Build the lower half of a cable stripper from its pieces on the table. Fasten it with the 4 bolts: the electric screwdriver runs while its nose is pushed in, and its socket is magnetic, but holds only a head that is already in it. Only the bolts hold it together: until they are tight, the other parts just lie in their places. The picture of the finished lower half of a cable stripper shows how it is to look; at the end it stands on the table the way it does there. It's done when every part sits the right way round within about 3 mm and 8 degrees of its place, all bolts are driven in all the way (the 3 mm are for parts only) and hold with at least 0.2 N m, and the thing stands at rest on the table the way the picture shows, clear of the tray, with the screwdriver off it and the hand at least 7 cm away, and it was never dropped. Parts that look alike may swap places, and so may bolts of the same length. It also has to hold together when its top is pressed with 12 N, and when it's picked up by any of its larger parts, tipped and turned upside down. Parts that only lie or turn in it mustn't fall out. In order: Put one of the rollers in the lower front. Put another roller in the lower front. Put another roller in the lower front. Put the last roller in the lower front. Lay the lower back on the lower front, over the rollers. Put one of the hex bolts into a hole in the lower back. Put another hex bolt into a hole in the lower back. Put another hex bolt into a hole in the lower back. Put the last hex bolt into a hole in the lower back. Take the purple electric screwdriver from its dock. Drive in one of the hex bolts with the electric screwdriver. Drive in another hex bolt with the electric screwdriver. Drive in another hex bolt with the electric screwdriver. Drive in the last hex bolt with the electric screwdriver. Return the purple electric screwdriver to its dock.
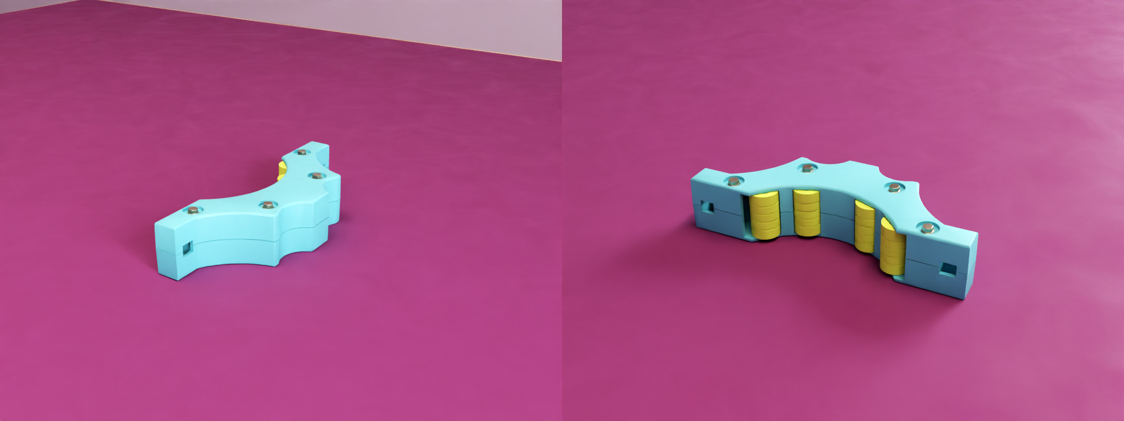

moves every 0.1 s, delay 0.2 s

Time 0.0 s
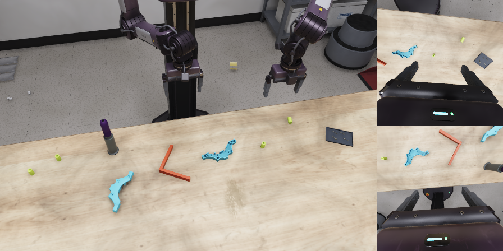C552 R496708446500600500402500481110e445683516 L587712450500600500598500519110e622628511

R499499501 L499499501
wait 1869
R500499499499499500500
R502498494496498500500
R506496487492497500500
R511494480489494499500
R515491475486492499500
R519489471483490499500
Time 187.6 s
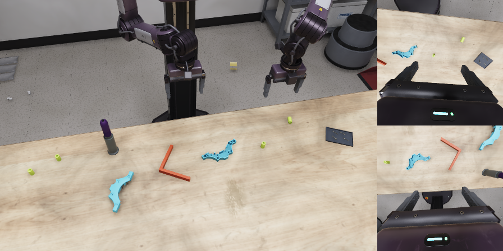C552 R498707442500600492403498477110e444683513 L587712450500600500598500519110e622628511

R522487469481488499500
R526485468480486498500e488494467
R528485469480484497500
R529486472480482498500
R527489476481480498500
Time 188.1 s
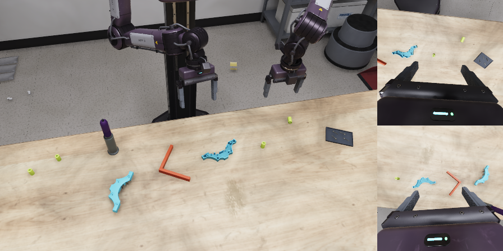C552 R511700425508591460410489458110e437681497 L587712450500600500598500519110e622628512

R522495480484479499500e479478458
R515501483487478501500e478473457
R505508485492479503500e476468460
R493515487496480504500e475465464
R479520487500482506500e473461468
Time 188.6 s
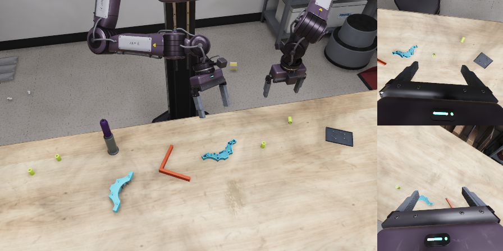C552 R523698413527576441432473432110e426670474 L587712450500600500598500519110e622628512

R463523486504486508500e474459473
R449522486508491510500e474456477
R436521487511495511500e475456482
R427516487513500511500e475457488
R421510490514504510500e477459494
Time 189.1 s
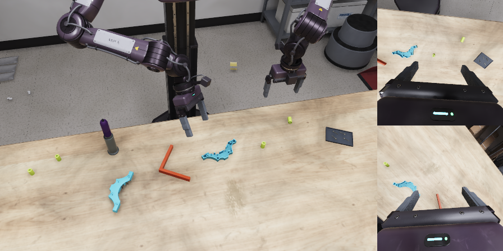C552 R506709405530584454456469416110e411649458 L587712450500600500598500519110e622628512

R419503494515508509500e478461498
R420498499515511508500e481465501
R425494503515513507500e483470504
R432491507514514506500e485474505
R441489510512514504500e487478506
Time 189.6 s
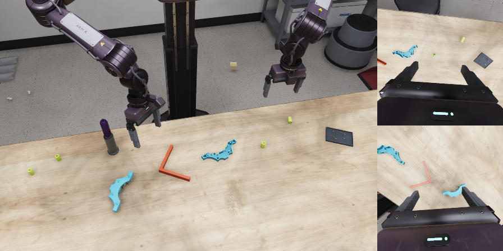C552 R463713401510597476449484416110e397626456 L587712450500600500598500519110e622628512

R450488511511514503500e489482507
R459488512509513502500
R469490512508510501500e495489505
R478493510506508501500
R486495506503505501500
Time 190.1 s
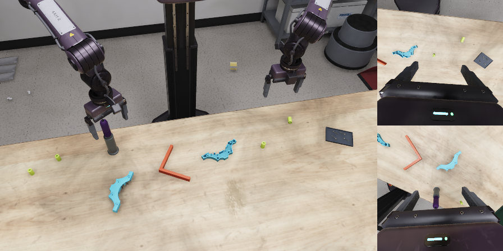C552 R434707406501600495429497430110e388615461 L587712450500600500598500519110e622628512

R493498504502502500500
hold
hold
hold
hold
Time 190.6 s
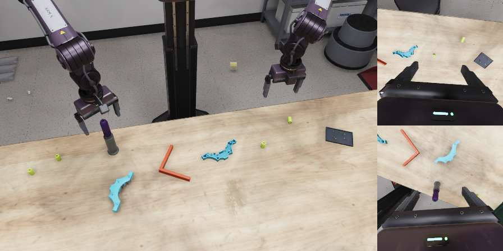C552 R429705407500600501425501434110e386613463 L587712450500600500598500519110e622628512

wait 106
R497499501500500500460 L501502502499500500460
R491499500500500500460 L504507505497501500460
R482498499499501500460 L508516508493502500460
R472498500 L512525511490503501500
R463498500500500500460 L516532513487504501460
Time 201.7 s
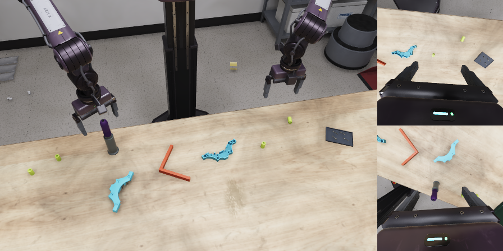C552 R426705407500600500425501434106e386613464 L588715451500600497598500518110e623627514

R457498499500500500460 L521537515484505501460
R453498498500500501464 L524540516482506500460
R450499498 L525542517482506500473
R450499499 L523543518482505500500
R449498502e494495509 L523544519481505499500
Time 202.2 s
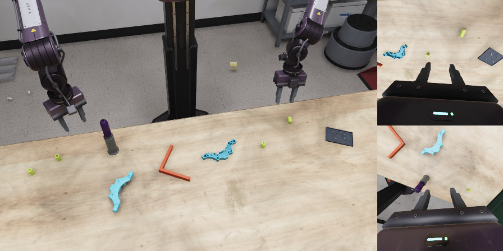C552 R404705406500600500424500434044e381612470 L598734458498596471600504509040e627624532

R450497505 L523543520481505498500e496518503
R453496507 L524542519481505498500
R454498510 L523538517482505498500
R453500511 L520535517485504498500
R455499510 L515526513488503498500
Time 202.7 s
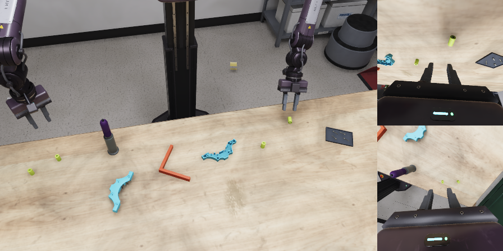C552 R377704407500600500424500434034e377610476 L611758468496581442600503498034e625630537

R461500508 L509517509491502499500
R470500506 L505509504
R480499504 L502503502498500500500
R490499503
L501500501
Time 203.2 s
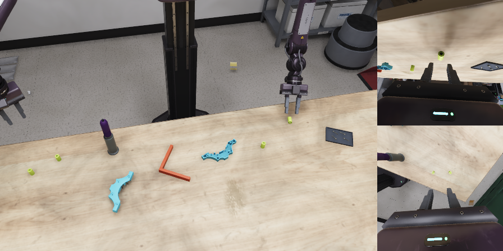C552 R356704411500600500424500434034e376611477 L617768472495571430600500493034e618645537

hold
hold
hold
R500499501
hold
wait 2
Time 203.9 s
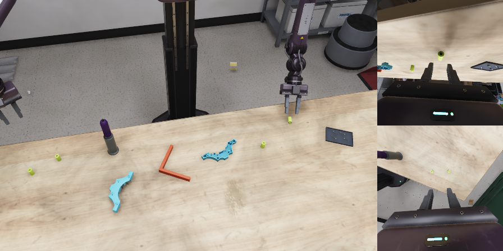C552 R354704411500600500424500434034e377611477 L617768472495571429600500493034e618646538

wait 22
L500501501
L501503501
L501506501500501500500
L501509500
L501511500
L501511501
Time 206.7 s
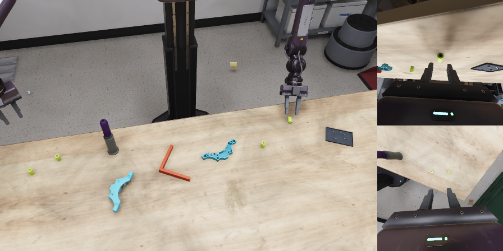C552 R354704411500600500424500434034e377611477 L617770472495571429600500492034e617647537

L500510502500501500492
L500508501
L500506500
L500504500
L500502501
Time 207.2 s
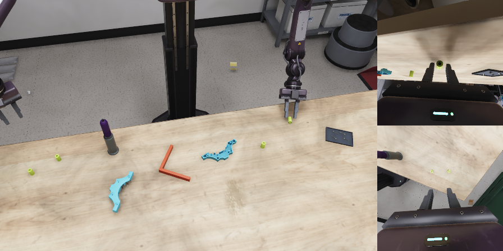C552 R354704411500600500424500434034e377611477 L617776472494571430600500491026e613653536

hold
hold
L501500501500500500474
hold
hold
hold
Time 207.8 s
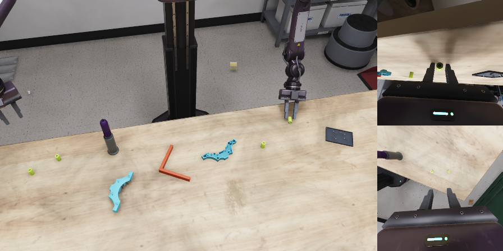C552 R354704411500600500424500434034e377611477 L617777472494571430600500491026e613654536

hold
hold
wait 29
L500498501
L499494501
L498489500500501498500
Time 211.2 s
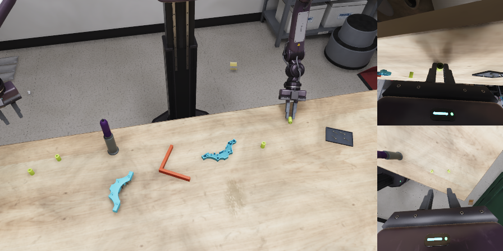C552 R354704411500600500424500434034e377611477 L617777472494571430600500491016e612654536

L495484498500503495500
L488480494500506490500e513480496
L480478491501510484500
L473478487502515478500
L466481484504519473500
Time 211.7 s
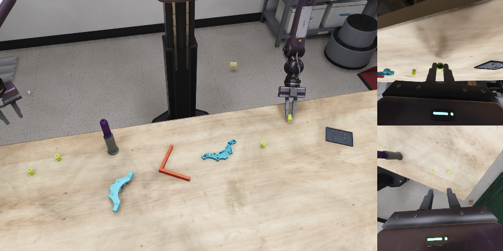C552 R354704411500600500424500434034e377611477 L614770471497571430599492487016e617647536

L463485481505521470500
L462489481505522469500
L462492482506522468500
L461494482508522469500e488516474
L461496481509522470500
